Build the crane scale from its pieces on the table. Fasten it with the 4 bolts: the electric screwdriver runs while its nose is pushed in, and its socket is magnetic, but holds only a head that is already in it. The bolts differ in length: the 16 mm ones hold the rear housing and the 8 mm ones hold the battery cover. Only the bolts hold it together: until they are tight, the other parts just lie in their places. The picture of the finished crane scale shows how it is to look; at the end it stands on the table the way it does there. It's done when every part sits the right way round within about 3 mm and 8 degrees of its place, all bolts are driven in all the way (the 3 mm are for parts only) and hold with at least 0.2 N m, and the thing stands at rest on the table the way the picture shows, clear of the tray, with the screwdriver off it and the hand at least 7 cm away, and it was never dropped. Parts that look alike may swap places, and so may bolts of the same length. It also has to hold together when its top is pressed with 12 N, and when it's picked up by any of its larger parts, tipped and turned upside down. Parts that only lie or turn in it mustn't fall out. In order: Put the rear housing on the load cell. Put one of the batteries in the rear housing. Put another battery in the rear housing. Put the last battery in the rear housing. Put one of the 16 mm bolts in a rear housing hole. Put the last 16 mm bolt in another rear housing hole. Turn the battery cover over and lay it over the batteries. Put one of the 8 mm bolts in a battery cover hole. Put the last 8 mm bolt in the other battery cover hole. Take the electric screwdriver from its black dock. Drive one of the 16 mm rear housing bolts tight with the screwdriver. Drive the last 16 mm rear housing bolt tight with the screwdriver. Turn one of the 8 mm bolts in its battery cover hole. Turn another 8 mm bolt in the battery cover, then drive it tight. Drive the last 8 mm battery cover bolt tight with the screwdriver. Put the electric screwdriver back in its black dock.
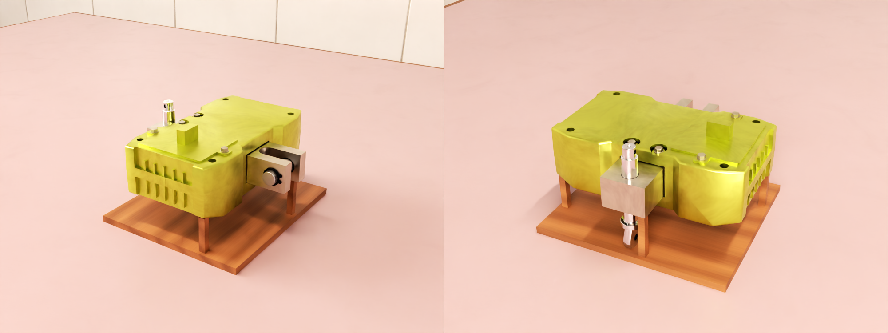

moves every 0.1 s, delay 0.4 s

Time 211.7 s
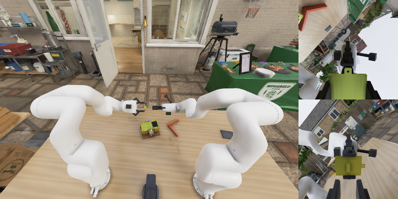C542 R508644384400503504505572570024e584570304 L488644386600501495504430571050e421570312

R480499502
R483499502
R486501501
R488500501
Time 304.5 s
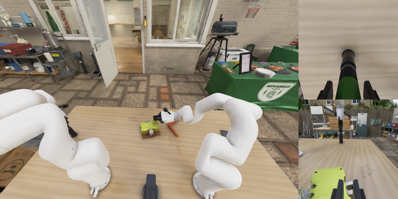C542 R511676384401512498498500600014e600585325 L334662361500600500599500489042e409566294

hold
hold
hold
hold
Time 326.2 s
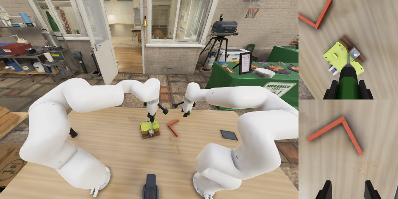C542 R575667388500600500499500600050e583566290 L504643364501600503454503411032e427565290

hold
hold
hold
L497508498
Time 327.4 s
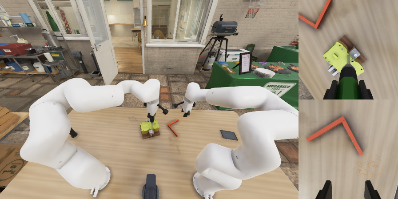C542 R575667388500600500499500600050e583566290 L504644364501600503454503411032e427565290

hold
hold
L497508498
hold
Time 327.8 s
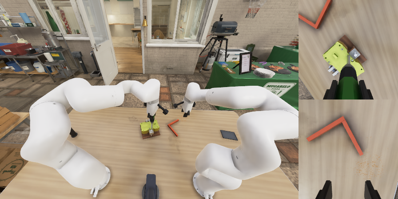C542 R575667388500600500499500600050e583566290 L505644364501600503454503411032e427565290

hold
hold
hold
L498508498
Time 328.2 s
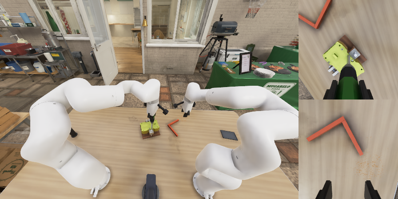C542 R575667388500600500499500600050e583566290 L505644364501600503454503411032e427565290

hold
L498508498
hold
L498508498
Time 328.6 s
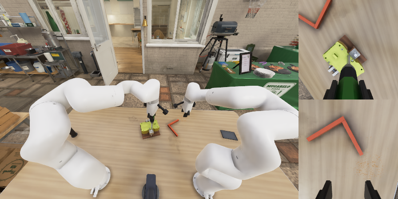C542 R575667388500600500499500600050e583566290 L504644364501600503454503411032e427565290

hold
hold
hold
hold
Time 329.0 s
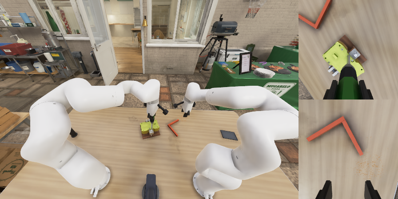C542 R575667388500600500499500600050e583566290 L505645364501600503454503411032e427565290

hold
hold
L498508498
hold
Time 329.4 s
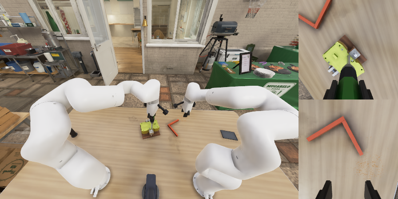C542 R575667388500600500499500600050e583566290 L505645364501600503454503411032e427565290

hold
hold
hold
L497509498
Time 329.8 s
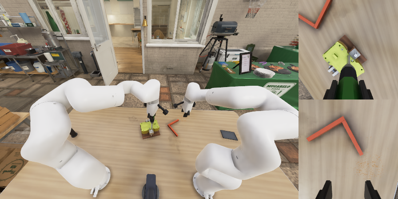C542 R575667388500600500499500600050e583566290 L505645364501600503454503411032e427565290

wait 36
L498508498
L498506498
L498503498
R500500500500500500467 L499499499
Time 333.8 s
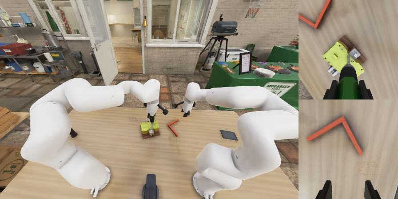C542 R575667388500600500499500600050e583566290 L504645364501600503454503411032e427565290

R496499499 L500493500
R490497497500502500500 L499487500
R479496495500505500500 L496477504
R470496494500507500500 L491471508
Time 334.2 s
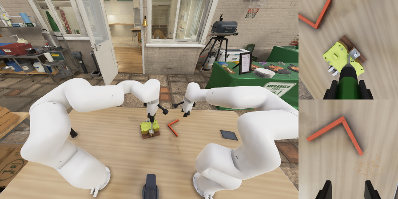C542 R575667388500600500499500600050e583566290 L505644364501600503454503411032e427565290

R459497491500508500500 L481474515
R456498489500510500500 L474478520
R453501486500511500500 L466483526
R454503486500511500500 L461485529
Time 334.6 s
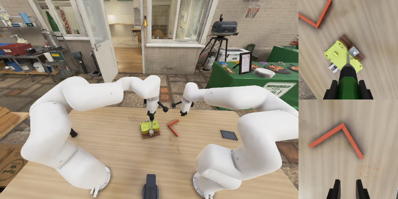C542 R568665387500600500504500600019e582566289 L503638365500600502454501411032e427565290

R456505486500510500500 L460489529
R455508484500511500500 L459491529
R456509481500511500500 L458494529
R459510480500510500500 L459495528
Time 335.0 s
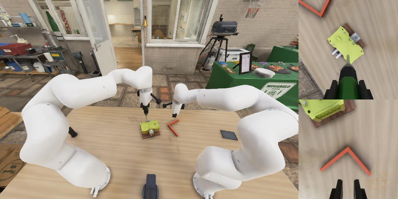C542 R549665382501600500519500598017e579566287 L491629374500600501454501411032e425565290

R459513479500510501500 L456498529
R462517479500509500500 L456500530
R470518484500508500500 L457503530
R477515488500505501500 L458504528
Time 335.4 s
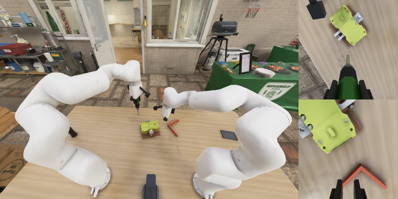C542 R531668375501600500534500594017e578566288 L474626386500600501454501411032e424565291

R487512493500504501500 L461507526
R493508497 L468507522
L477506516
L485504509
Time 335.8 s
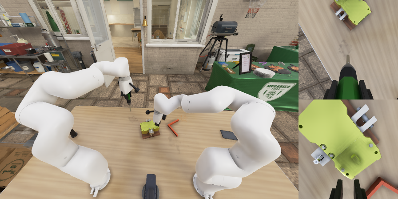C542 R516675367501600500546500589017e577567293 L455627399500600501454501411032e423566296

L494501504
hold
hold
R500500500
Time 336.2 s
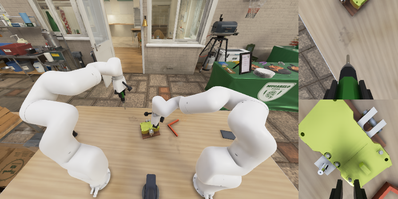C542 R513678366500600500548500588017e576568296 L442630407500600501454501411032e422567301

hold
hold
hold
hold
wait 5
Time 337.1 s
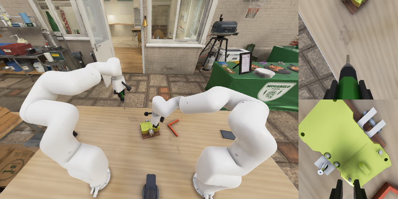C542 R513678366500600500548500588017e576568296 L442631407500600501454501411032e422567302

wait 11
R500501500500499500500
R499503501500498500500
R499506501500496500500
R499508501500495500500e503503511
R499508500500495500500
R500506500500496500500
R499503500
hold
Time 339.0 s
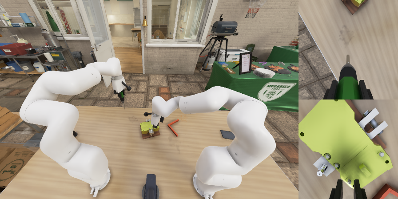C542 R513679366500600500545500589017e576568297 L442631407500600501454501411032e422567302

R500500501
hold
hold
hold
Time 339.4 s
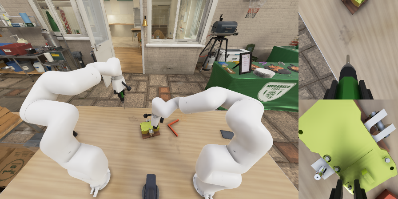C542 R513682366500600500540500592017e577569300 L442631407500600501454501411032e422567302

R500500500500500500490
hold
hold
hold
hold
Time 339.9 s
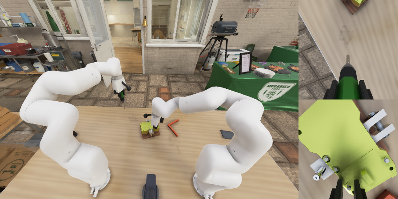C542 R513682366500600500540500592017e577569300 L442631407500600501454501411032e422567302

hold
hold
hold
hold
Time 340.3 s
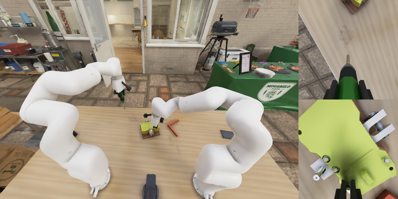C542 R513682366500600500540500592005e577569300 L442631407500600501454501411032e422567302

hold
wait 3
R500501499
R500501499500501500500
R500502499500509500500
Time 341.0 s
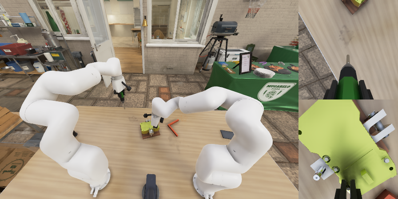C542 R513682366500600500540500592005e577569300 L442631407500600501454501411032e422567302

R501502499500521500500
R500502499500536500500
R500503499500548500500
R500503499499555500500
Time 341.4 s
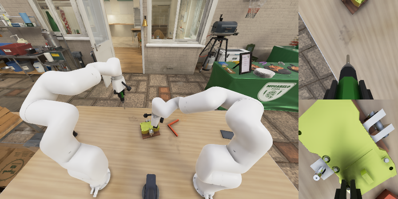C542 R513682366500600500542500591005e577569300 L442631407500600501454501411032e422567302

R500503499499555500500
R500503499500557500500
R500502499500557500500
R500502499500556500500
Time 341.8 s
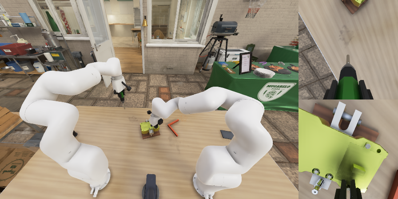C542 R513682366500600500584500554005e576569299 L442631408500600501454501411032e422567302

R500502499499557500500
R500502499499556500500
R500502499500556500500
R500502499500556500500
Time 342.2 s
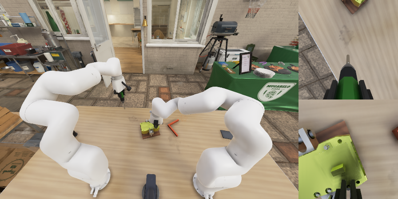C542 R513682367500600500597500474005e575569298 L442631407500600501454501411032e422567302

R500502499500555500500
R500502499500555500500
R500502499500556500500
R500502500499547500500
